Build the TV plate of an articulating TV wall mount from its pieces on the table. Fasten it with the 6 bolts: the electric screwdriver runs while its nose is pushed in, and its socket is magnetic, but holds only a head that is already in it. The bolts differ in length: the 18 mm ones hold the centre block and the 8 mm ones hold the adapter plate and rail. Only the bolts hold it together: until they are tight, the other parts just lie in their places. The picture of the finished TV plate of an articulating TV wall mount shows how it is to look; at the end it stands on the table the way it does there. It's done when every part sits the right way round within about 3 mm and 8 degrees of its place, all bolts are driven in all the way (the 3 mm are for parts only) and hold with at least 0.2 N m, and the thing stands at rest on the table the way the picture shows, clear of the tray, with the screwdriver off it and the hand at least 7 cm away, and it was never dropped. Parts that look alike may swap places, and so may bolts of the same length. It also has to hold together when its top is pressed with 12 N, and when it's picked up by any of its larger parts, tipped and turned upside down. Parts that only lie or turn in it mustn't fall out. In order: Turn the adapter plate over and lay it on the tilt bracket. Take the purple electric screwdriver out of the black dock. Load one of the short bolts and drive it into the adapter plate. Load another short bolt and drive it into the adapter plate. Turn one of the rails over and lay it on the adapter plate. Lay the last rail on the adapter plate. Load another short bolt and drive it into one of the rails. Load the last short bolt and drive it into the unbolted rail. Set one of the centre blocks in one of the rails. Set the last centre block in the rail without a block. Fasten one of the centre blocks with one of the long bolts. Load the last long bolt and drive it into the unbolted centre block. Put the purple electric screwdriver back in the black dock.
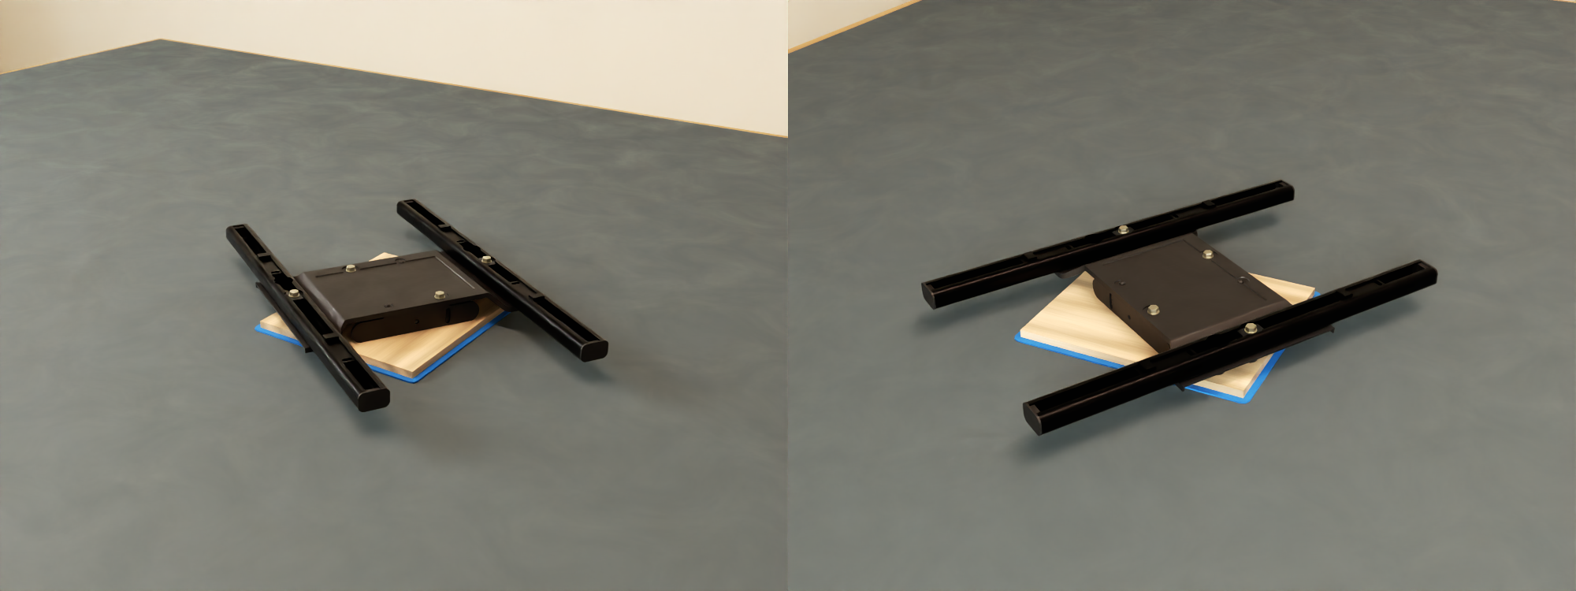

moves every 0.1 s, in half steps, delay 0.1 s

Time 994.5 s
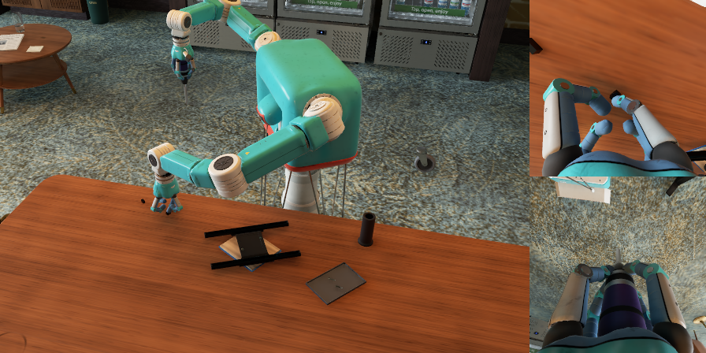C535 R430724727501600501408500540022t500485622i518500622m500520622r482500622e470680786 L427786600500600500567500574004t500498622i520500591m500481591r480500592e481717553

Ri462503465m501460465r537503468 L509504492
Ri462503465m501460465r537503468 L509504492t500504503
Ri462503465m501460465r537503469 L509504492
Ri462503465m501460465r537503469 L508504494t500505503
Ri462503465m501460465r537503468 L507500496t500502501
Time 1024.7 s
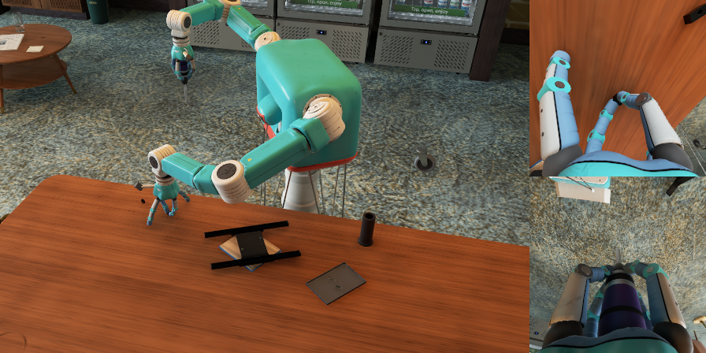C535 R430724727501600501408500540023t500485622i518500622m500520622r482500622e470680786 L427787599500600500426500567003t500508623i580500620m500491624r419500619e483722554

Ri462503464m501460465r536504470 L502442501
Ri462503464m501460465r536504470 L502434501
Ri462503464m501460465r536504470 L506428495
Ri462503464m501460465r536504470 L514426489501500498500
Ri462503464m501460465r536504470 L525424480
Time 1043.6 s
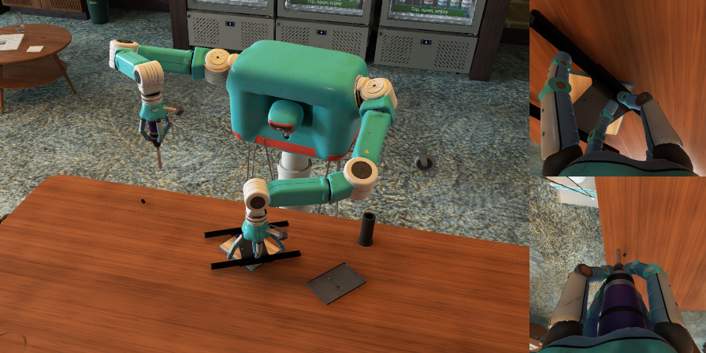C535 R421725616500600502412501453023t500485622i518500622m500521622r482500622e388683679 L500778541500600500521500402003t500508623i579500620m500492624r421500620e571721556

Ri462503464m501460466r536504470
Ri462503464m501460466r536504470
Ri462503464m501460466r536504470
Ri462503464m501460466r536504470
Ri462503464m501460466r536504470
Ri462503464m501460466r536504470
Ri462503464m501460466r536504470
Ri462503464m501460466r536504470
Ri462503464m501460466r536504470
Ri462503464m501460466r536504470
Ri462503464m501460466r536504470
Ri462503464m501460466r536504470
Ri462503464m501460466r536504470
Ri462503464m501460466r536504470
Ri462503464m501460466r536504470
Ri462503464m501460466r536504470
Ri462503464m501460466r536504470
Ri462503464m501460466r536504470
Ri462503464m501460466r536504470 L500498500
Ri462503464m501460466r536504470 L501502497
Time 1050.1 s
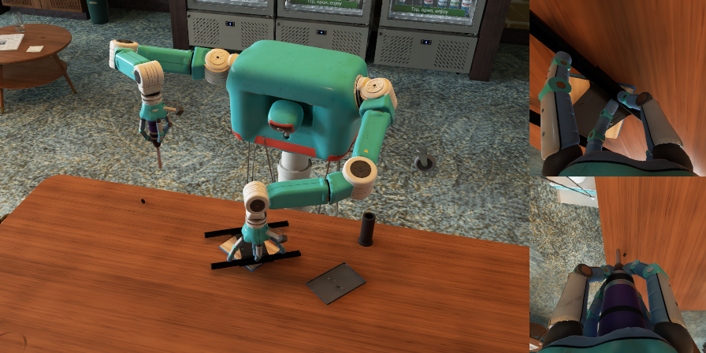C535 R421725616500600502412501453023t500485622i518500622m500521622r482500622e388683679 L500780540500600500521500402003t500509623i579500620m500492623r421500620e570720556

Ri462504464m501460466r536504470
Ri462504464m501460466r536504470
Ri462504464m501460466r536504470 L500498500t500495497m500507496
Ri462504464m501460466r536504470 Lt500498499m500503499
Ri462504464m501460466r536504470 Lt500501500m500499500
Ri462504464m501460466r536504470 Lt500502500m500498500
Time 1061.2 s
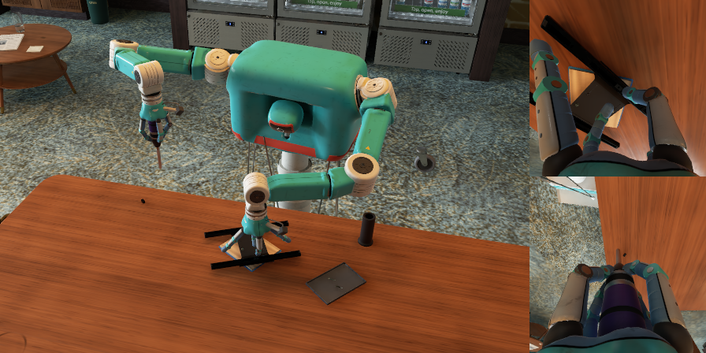C535 R421725616500600502412501453023t500485622i518500622m500521622r482500622e388683679 L500773541500600500520500402023t500518623i595500610m500482624r405500610e571717554

Ri462504464m501460466r536504470 L516450498
Ri462504464m501460466r536504470 L530442494501500502500
Ri462504464m501460466r536504470 L545446488
Ri462504464m501460466r536504470 L551454488
Ri462504464m501460466r536504470 L544464491
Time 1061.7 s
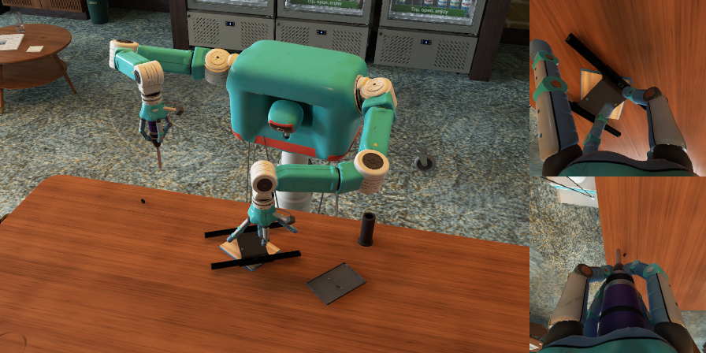C535 R421725616500600502412501453023t500485622i518500622m500521622r482500622e388683679 L506761539499600500521500402023t500518623i595500610m500482624r405500610e577711551

Ri462504464m501460466r536504470 L528474495
Ri462504464m501460466r536504470 L514486497
Ri462504464m501460466r536504470
Ri462504464m501460466r536504470
Ri462504464m501460466r536504470
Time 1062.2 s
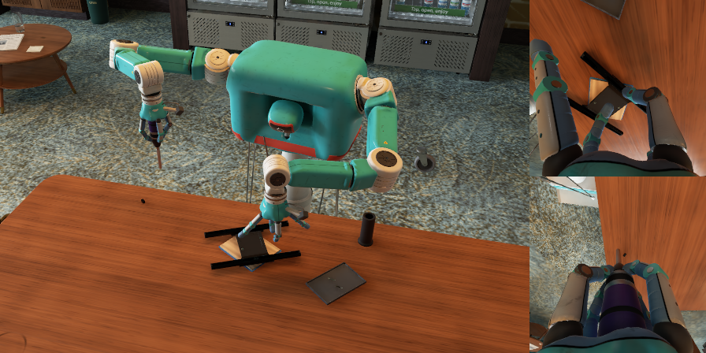C535 R421725616500600502412501453023t500485622i518500622m500521622r482500622e388683679 L512756537499600500521500402023t500518623i595500610m500482624r405500610e584709549

Ri462504464m501460466r536504470
Ri462504464m501460466r536504470
Ri462504464m501460466r536504470
Ri462504464m501460466r536504470
Ri462504464m501460466r536504470
Ri462504464m501460466r536504470
Ri462504464m501460466r536504470
Ri462504464m501460466r536504470
Ri462504464m501460466r536504470
Ri462504464m501460466r536504470
Ri462504464m501460466r536504470
Ri462504464m501460466r536504470
Ri462504464m501460466r536504470
Ri462504464m501460466r536504470
Ri462504464m501460466r536504470
Ri462504464m501460466r536504470
Ri462504464m501460466r536504470
Ri462504464m501460466r536504470
Ri462504464m501460466r536504470
R500496504i462504464m501460466r536504470 L499496503 B500500496
R497496510500502500500i462504464m501460466r536504470 L493496505500502500500 B499500489
R495494519500504500500i462504464m501460466r536504470 L482496508500504500500 B499500480
R491494530500506500500i462504464m501460466r536504470 L473494509500506500500 B499499472
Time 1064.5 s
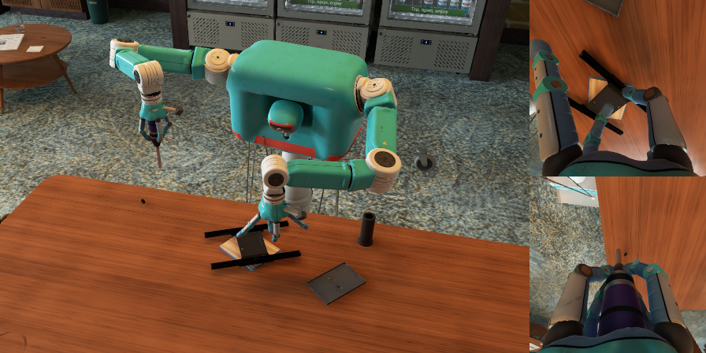C535 R421725618500600502411501455023t500485622i518500622m500521622r482500622e389683682 L510756537500600501519501402023t500518623i595500610m500482624r405500610e582709549

R489494533500508500500i462504464m501460466r536504470 L467496510500508500500 B498498464
R488496532500508500500i462504464m501460466r536504470 L466498512500508500500 B498497456
R489496532500506500500i462504464m501460466r536504470 L467498514498506501500 B498496449
R490496531500506500500i462504464m501460466r536504470 L468496513498506501500 B498494444
R492494530500506500500i462504463m501460466r536504469 L472496515500506500500 B497492437
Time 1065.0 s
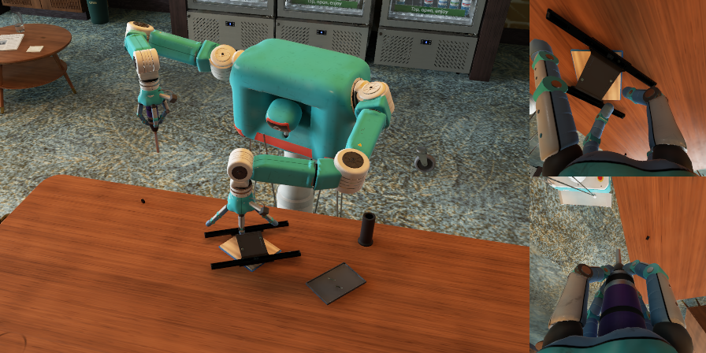C535 R415725643501600502404501474023t500485622i518500622m500521622r482500622e398679712 L487756546500600501499501400023t500518623i595500610m500482624r405500610e559708546

R494494530500506500500i462504463m501460466r536504469 L472496516500506500500 B497491432
R494494529500506500500i462504464m501460467r536504470 L474496519500506500500 B497488425
R494496531500506500500i462504464m501460467r536504470 L473498521498506501500 B498486419
R495496531500504500500i462504463m501460466r536504469 L476498521499504501500 B498484416
R499494527500504500500i462504463m501460466r536504469 L480496520500504500500 B499481415
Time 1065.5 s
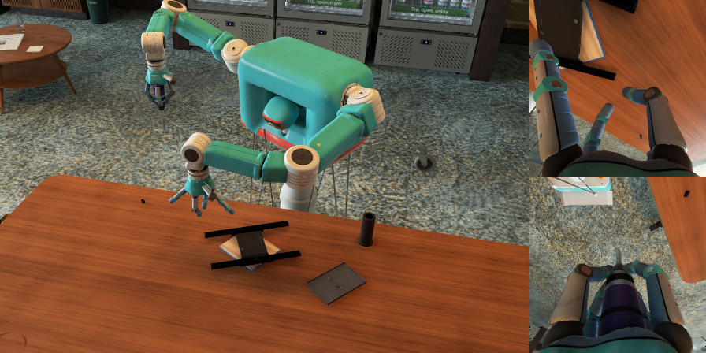C535 R416725676501600501400501500023t500485622i518500622m500521622r482500622e424673753 L459756564500600501472501404023t500518623i595500610m500482624r405500610e526707550

R500494518i462504464m501460467r536504470 L488496516 B500479414
R496494515499502502500i462504464m501460467r536504470 L491496515 B500476417
R491496506500500500500i462504464m501460467r536504470 L497498505 B499474423
R494494499502498501500i462504464m501460467r536504470 L505496499499498502500 B499471425
R489496499500496500500i462504464m501460467r536504470 L503498499500496500500 B499468428
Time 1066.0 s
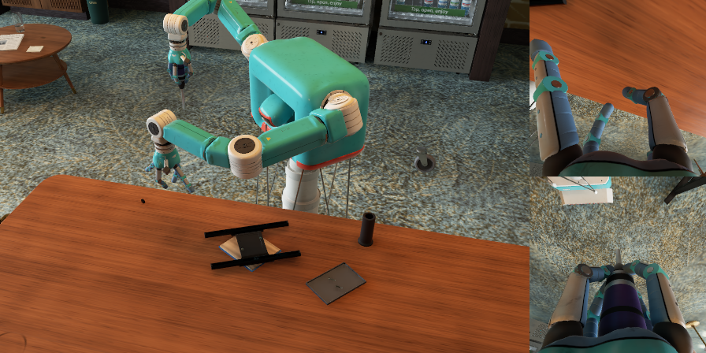C535 R429725718501600501406501534023t500485622i518500622m500521622r482500622e466669784 L431756597501600501441501419023t500518623i595500610m500482624r405500610e490706562

R490494502i462504464m501460467r536504470 B498466430
R493494502500498500500i462504464m501460467r536504470 L504496501500498500500 B498463438
R488494492501496502500i462504464m501460467r536504470 L505496491500496500500 B498461442
R486496497500496500500i462504464m501460467r536504470 L504496493500496500500 B498459443
R486496499500496500500i462504464m501460467r536504470 L503496494500496500500 B498457453
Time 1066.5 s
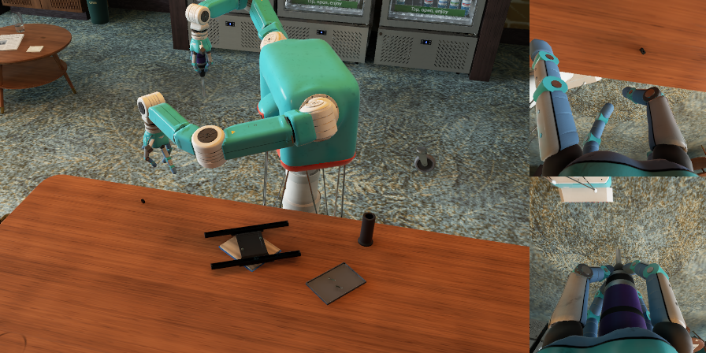C535 R447725746501600501419501558023t500485622i518500622m500521622r482500622e499671797 L417756629501600500422501438023t500518623i595500610m500482624r405500610e465707575

R485494492500494500500i462504464m501460467r536504470 L506498485500494500500 B497455463
R479494486500492500500i462504464m501460467r536504470e470512497 L506498477502492500500 B497453469
R479494488500494500500i462504464m501460467r536504470 L506498480502494500500 B497451470
R486494495502496502500i462504464m501460467r536504470 L507496488500496500500 B497450479
R480496490500494500500i462504464m501460467r536504470 L504496480498494500500 B497448494
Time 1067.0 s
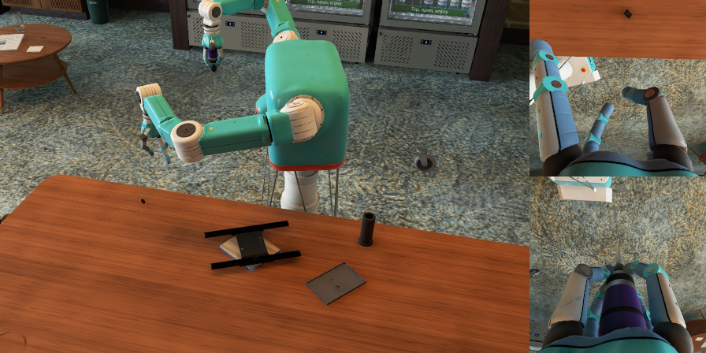C535 R457725757502600500426501567023t500485622i518500622m500521622r482500622e515674800 L414756645500600501415501447023t500518623i595500610m500482624r405500610e451707583

R474494478500492500500i462504464m501460467r536504470 L506496468500492500500 B496448498
R480494482500492500500i462504464m501460467r536504470 L508496474500492500500
R492494492i462504464m501460467r536504470 L506496486
Ri462504464m501460467r536504470 L504496496
Ri462504464m501460467r536504470
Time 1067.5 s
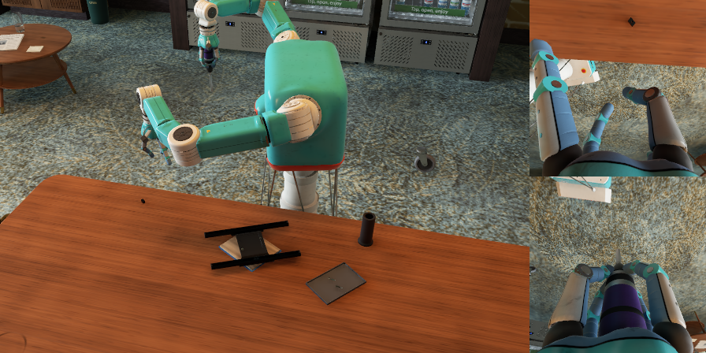C535 R452725754502600500423501564023t500485622i518500622m500521622r482500622e508678799 L414756640500600500418500443023t500518623i595500610m500482624r405500610e451708578

R502496498i462504464m501460467r536504470
Ri462504464m501460467r536504470
Ri462504464m501460467r536504470
Ri462504464m501460467r536504470
R502494498i462504464m501460467r536504470 L502496498
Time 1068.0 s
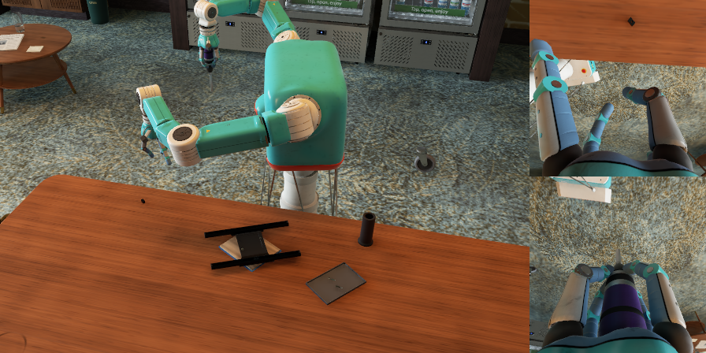C535 R452725755502600500423501564023t500485622i518500622m500521622r482500622e509678799 L414756640501600500417501444023t500518623i595500610m500482624r405500610e450708578

R502496500i462504464m501460467r536504470 L502496500 B500500500
R502496500i462504464m501460467r536504470
Ri462504464m501460467r536504470
R512494506500502500500i462504464m501460467r536504470 L502496508500502500500
R512492506i462504464m501460467r536504470 L506494506
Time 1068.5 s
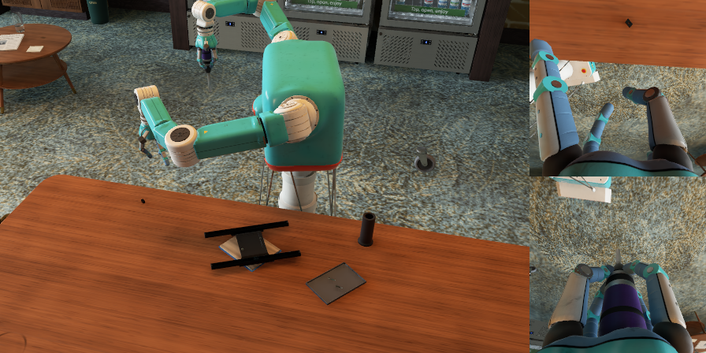C535 R451725754502600500423502564023t500485622i518500622m500521622r482500622e508678799 L413756640501600500417501444023t500518623i595500610m500482624r405500610e449708578

R500494498500500502500i462504464m501460467r536504470 L502498498500500500500
R494496496500498500500i462504464m501460467r536504470 L500500494500498500500
Ri462504464m501460467r536504470
R502494500i462504464m501460467r536504470
Ri462504464m501460467r536504470
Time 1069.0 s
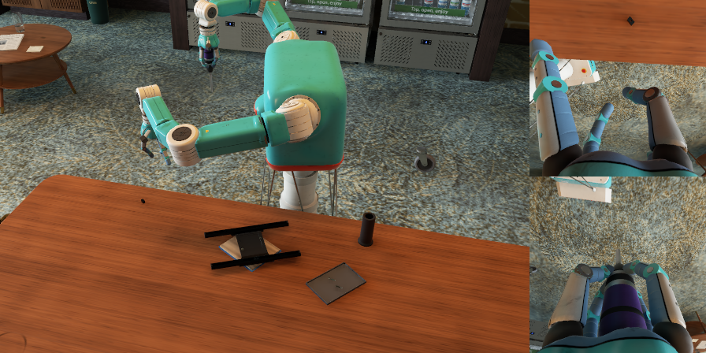C535 R453725755502600500423502564023t500485622i518500622m500521622r482500622e509678799 L414756641501600500417501444023t500518623i595500610m500482624r405500610e450708578

Ri462504464m501460467r536504470 L500498498
Ri462504464m501460467r536504470
Ri462504464m501460467r536504470
Ri462504464m501460467r536504470
Ri462504464m501460467r536504470
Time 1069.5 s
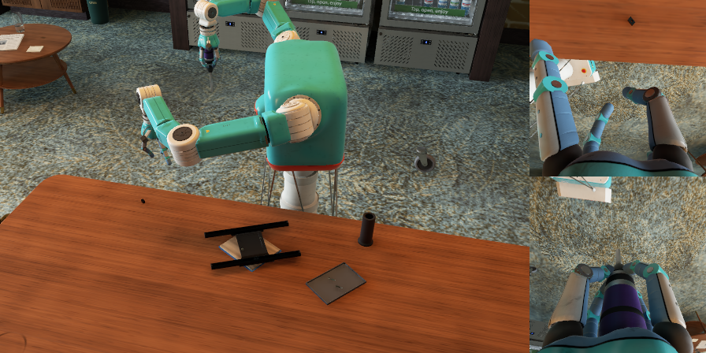C535 R453725755502600500423502564023t500485622i518500622m500521622r482500622e509678799 L414756640501600500417501444023t500518623i595500610m500482624r405500610e450708578

Ri462504464m501460467r536504470
Ri462504464m501460467r536504470
Ri462504464m501460467r536504470
Ri462504464m501460467r536504470
Ri462504464m501460467r536504470
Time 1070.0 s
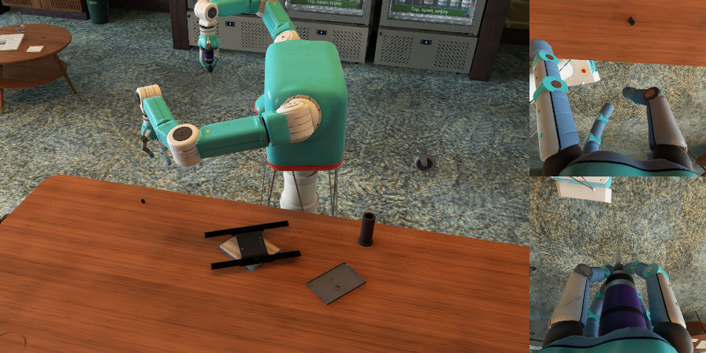C535 R453725755502600500423502564023t500485622i518500622m500521622r482500622e509678799 L414756640501600500417501444023t500518623i595500610m500482624r405500610e450708578

Ri462504464m501460467r536504470
Ri462504464m501460467r536504470
Ri462504464m501460467r536504470
Ri462504464m501460467r536504470
R502494498i462504464m501460467r536504470
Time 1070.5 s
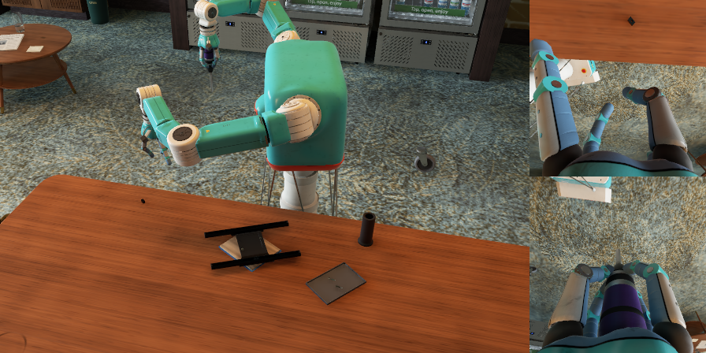C535 R453725755502600500423502564023t500485622i518500622m500521622r482500622e509678799 L414756640501600500417501444023t500518623i595500610m500482624r405500610e450708578

Ri462504464m501460467r536504470
Ri462504464m501460467r536504470
Ri462504464m501460467r536504470
R502494500i462504464m501460467r536504470
Ri462504464m501460467r536504470
Ri462504464m501460467r536504470
Ri462504464m501460467r536504470
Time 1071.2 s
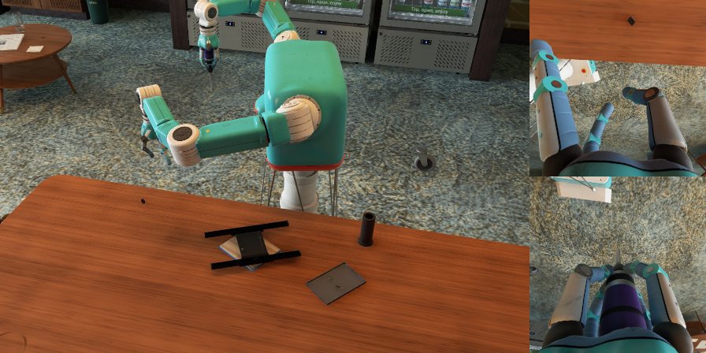C535 R453725755502600500423502564023t500485622i518500622m500521622r482500622e509678799 L414756640501600500417501444023t500518623i595500610m500482624r405500610e450708578

Ri462504464m501460467r536504470
Ri462504464m501460467r536504470
Ri462504464m501460467r536504470
Ri462504464m501460467r536504470
Ri462504464m501460467r536504470
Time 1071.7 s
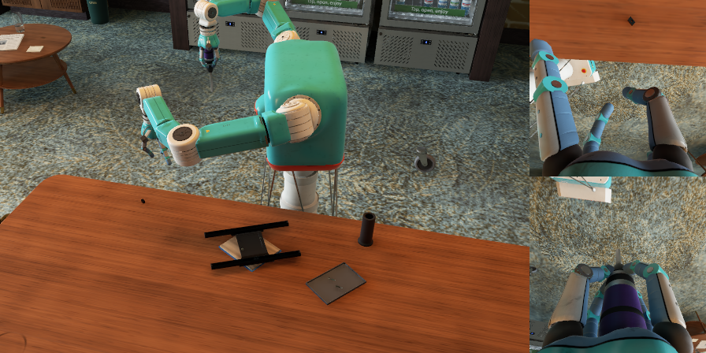C535 R453725755502600500423502564023t500485622i518500622m500521622r482500622e509678799 L414756640501600500417501444023t500518623i595500610m500482624r405500610e450708578

Ri462504464m501460467r536504470
Ri462504464m501460467r536504470
Ri462504464m501460467r536504470
Ri462504464m501460467r536504470
Ri462504464m501460467r536504470
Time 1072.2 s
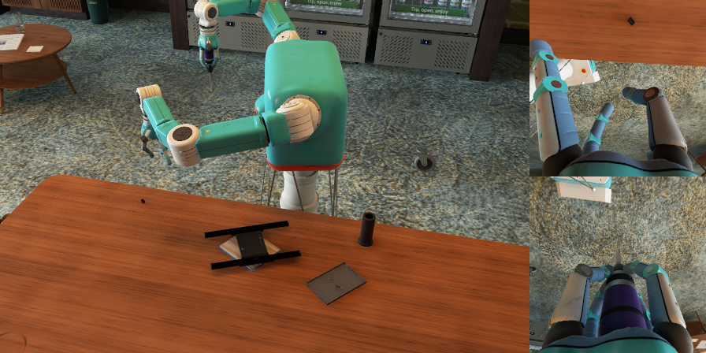C535 R453725755502600500423502564023t500485622i518500622m500521622r482500622e509678799 L414756640501600500417501444023t500518623i595500610m500482624r405500610e450708578

Ri462504464m501460467r536504470
Ri462504464m501460467r536504470
Ri462504464m501460467r536504470
Ri462504464m501460467r536504470
Ri462504464m501460467r536504470
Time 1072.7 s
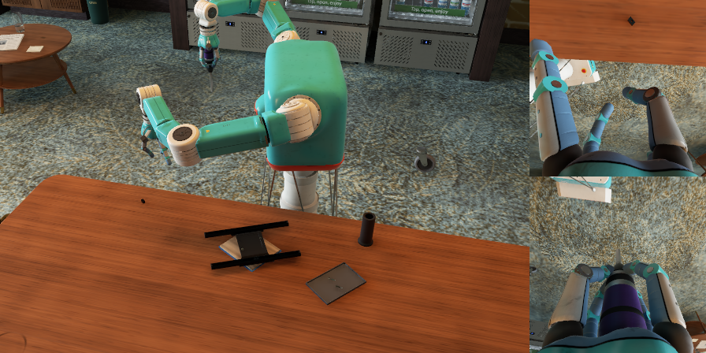C535 R453725755502600500423502564023t500485622i518500622m500521622r482500622e509678799 L414756640501600500417501444023t500518623i595500610m500482624r405500610e450708578

Ri462504464m501460467r536504470
Ri462504464m501460467r536504470
Ri462504464m501460467r536504470
Ri462504464m501460467r536504470
Ri462504464m501460467r536504470
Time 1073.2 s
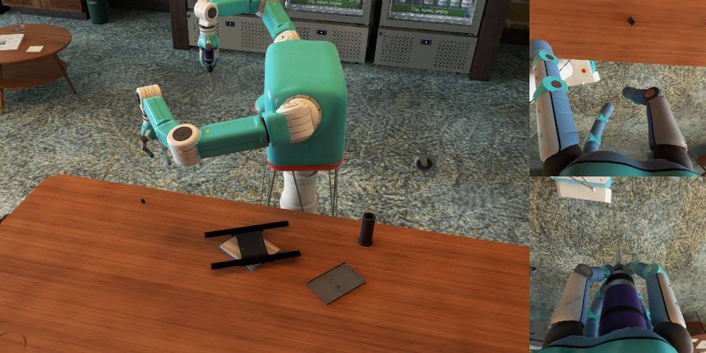C535 R453725755502600500423502564023t500485622i518500622m500521622r482500622e509678799 L414756640501600500417501444023t500518623i595500610m500482624r405500610e450708578

Ri462504464m501460467r536504470
Ri462504464m501460467r536504470
Ri462504464m501460467r536504470
Rt500522486i462504464m501460467r536504470
Ri462504464m501460467r536505470 L500498496t500501500m500499500
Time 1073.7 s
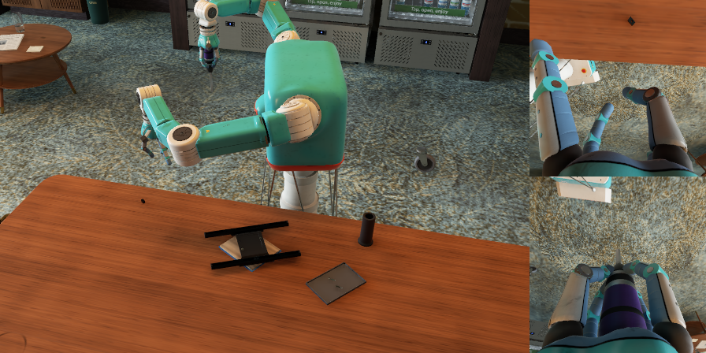C535 R453725755502600500423502564023t500485622i518500622m500521622r482500622e509678799 L414756640501600500417501444023t500518623i595500610m500482624r405500610e450708578

Ri462504464m501460467r536505470 L494502484
Ri462504464m501460467r536505470 L486510470t500504500m500497500
Ri462504464m501460467r536505470 L476518452500498500500
Ri462504464m501460467r536505470 L470526438t500503500m500496500
Ri462504464m501460467r536505470 L466528430500498500500t500504500m500495500
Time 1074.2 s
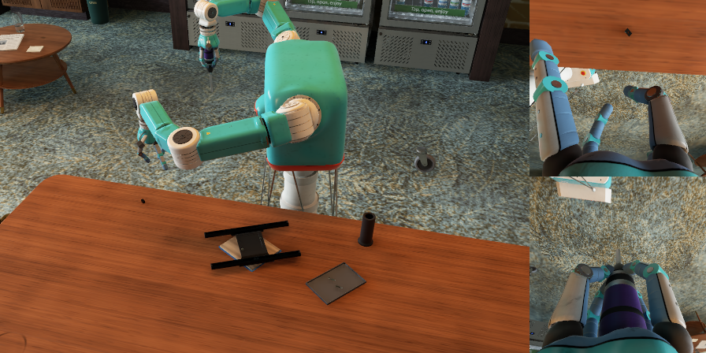C535 R453725755502600500423502564023t500485622i518500622m500521622r482500622e509678799 L411759634501600500418501443028t500521623i595500610m500480624r405500610e451709574

Ri462504464m501460467r536505470 L466530430
Ri462504464m501460467r536505470 L472536440t500504500m500496500
Ri462504464m501460467r536505470 L478544454500498502500
Ri462504464m501460467r536505470 L488550474
Ri462504464m501460467r536505470 L496550490
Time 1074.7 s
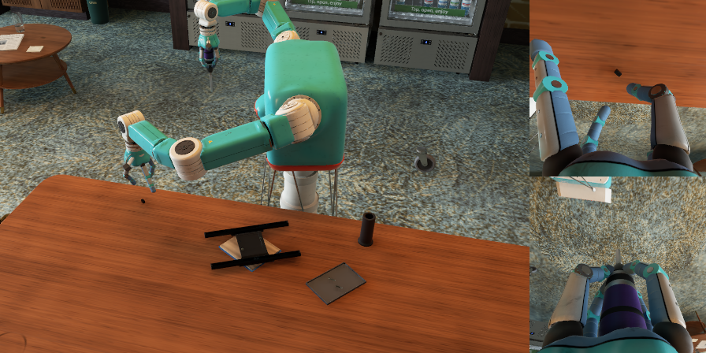C535 R453725755502600500423502564023t500485622i518500622m500521622r482500622e509678799 L402770618501600500418501442038t500526623i595500610m500474624r405500610e453713566

Ri462504464m501460467r536505470 L502542498
Ri462504464m501460467r536505470 L502530500m500500499
Ri462504464m501460467r536505470 L502514498
Ri462504464m501460467r536505470
Ri462504464m501460467r536505470
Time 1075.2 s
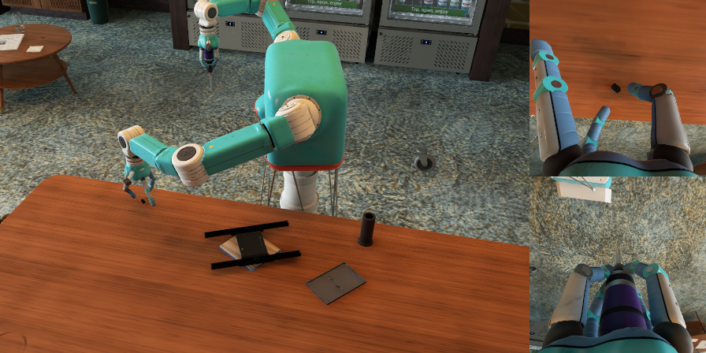C535 R453725755502600500423502564023t500485622i518500622m500521622r482500622e509678799 L402780616500600500419501442039t500527624i595500610m500474623r405500610e455718567

Ri462504464m501460467r536505470
Ri462504464m501460467r536505470
Ri462504464m501460467r536505469
Ri462504464m501460467r536505469
Ri462504464m501460467r536505470
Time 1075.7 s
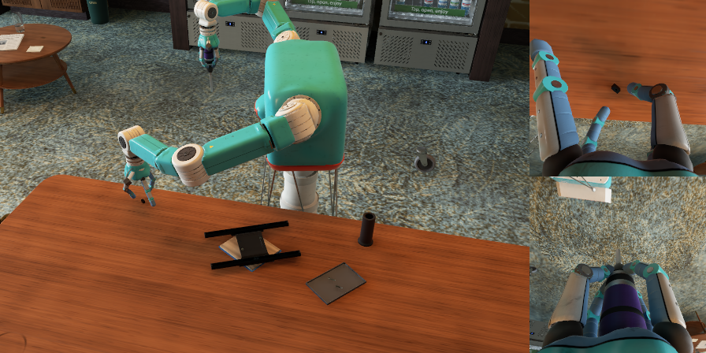C535 R453725755502600500423502564023t500485622i518500622m500521622r482500622e509678799 L402780616500600500419500442039t500527624i595500610m500474623r405500610e455718567

Ri462504464m501460467r536505470
Ri462504464m501460467r536505470
Ri462504464m501460467r536505469
Ri462504464m501460467r536505469
Ri462504464m501460467r536505470
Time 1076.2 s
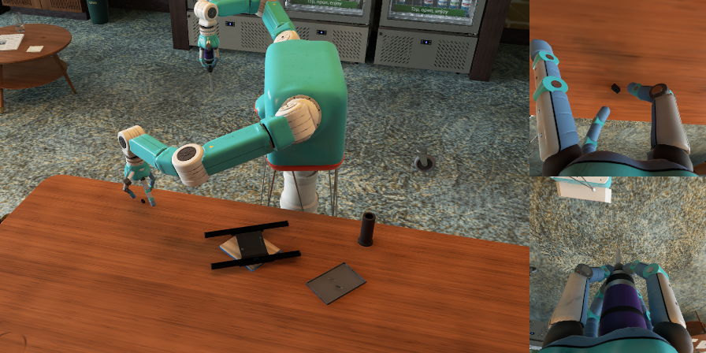C535 R453725755502600500423502564023t500485622i518500622m500521622r482500622e509678799 L402780616500600500419500442039t500527624i595500610m500474623r405500610e455718567

Ri462504464m501460467r536505470
Ri462504464m501460467r536505469
Ri462504464m501460467r536505469
Ri462504464m501460467r536505469
Ri462504464m501460467r536505470
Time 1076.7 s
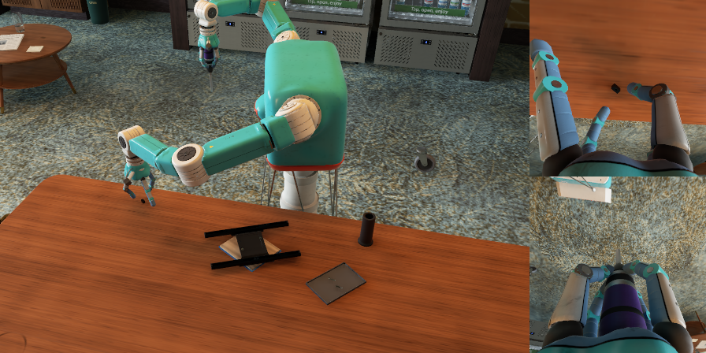C535 R453725754502600500423502564023t500485622i518500622m500521622r482500622e509678799 L402780616500600500419500442039t500527624i595500610m500474623r405500610e455718567

Ri462504464m501460467r536505470
Ri462504464m501460467r536505469
Ri462504464m501460467r536505469
Ri462504464m501460467r536505469
Ri462504464m501460467r536505470
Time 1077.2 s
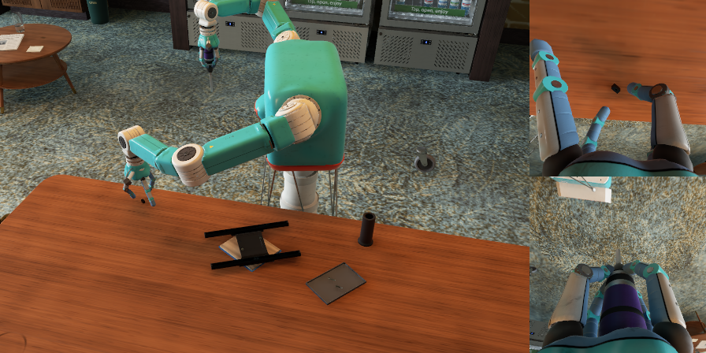C535 R453725754502600500423502564023t500485622i518500622m500521622r482500622e509678799 L402780616500600500419500442039t500527624i595500610m500474623r405500610e455718567

Ri462504464m501460467r536505470
Ri462504464m501460467r536505469
Ri462504464m501460467r536505469
Ri462504464m501460467r536505469
Ri462504464m501460467r536505469
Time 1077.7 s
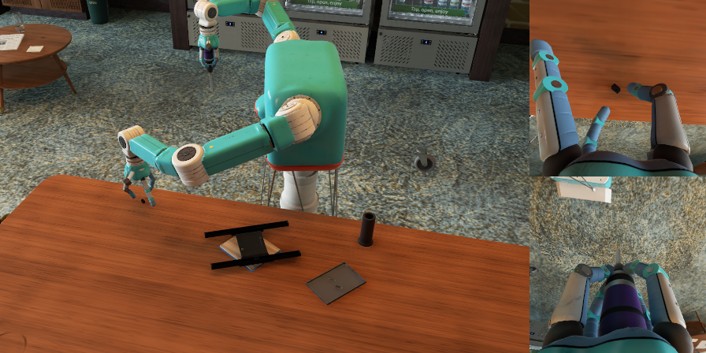C535 R453725754502600500423502564023t500485622i518500622m500521622r482500622e509678799 L402780616500600500419500442039t500527624i595500610m500474623r405500610e455718567

Ri462504464m501460467r536505469
Ri462504464m501460467r536505469
Ri462504464m501460467r536505469
Ri462504464m501460467r536505469 L502498498t500494499m500504500r499500499
Ri462504464m501460467r536505469 L504504494498498500500
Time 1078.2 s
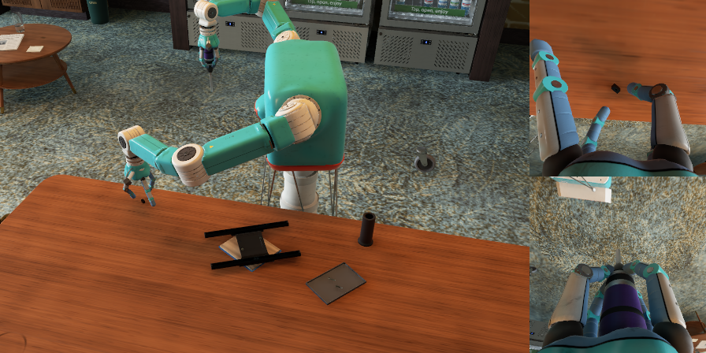C535 R453725754502600500423502564023t500485622i518500622m500521622r482500622e509678799 L402780616500600500419500442039t500527624i595500610m500474623r405500610e455718567

Ri462504464m501460467r536505469 L506512492t500494500m500504500
Ri462504464r536505470 L506522494500498500500t500496500m500504500
Ri462504464r536505470 L504522498t500496500m500504500
Ri462504464m501460467r536505469 L502510500t500497500m500504500
Ri462504464m501460467r536505469 Lm500502499
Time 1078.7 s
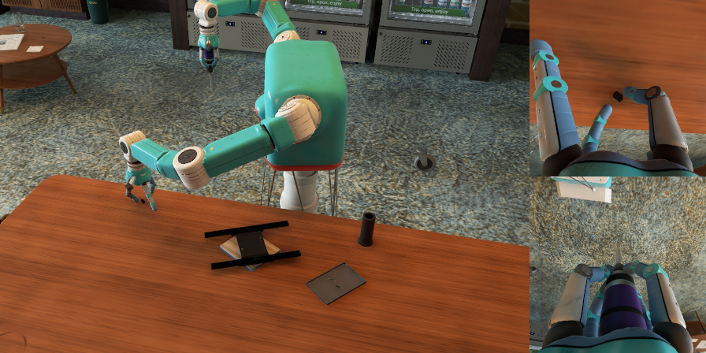C535 R453725754502600500423502564023t500485622i518500622m500521622r482500622e509678799 L402784615500600500420500441027t500519623i595500610m500479623r405500610e455720567

Ri462504464r536505470 Lt500495498i499500500m500507497r501500500
Ri462504464r536505470 Lt500494498i496500503m500508497r503500503
Ri462504464r536505470 Lt500495498i495500504r504500504
Ri462504464r536505470 Li496500503r504500503
Ri462504464r536505470 L502496500t500505502i508500493m500496503r497500497
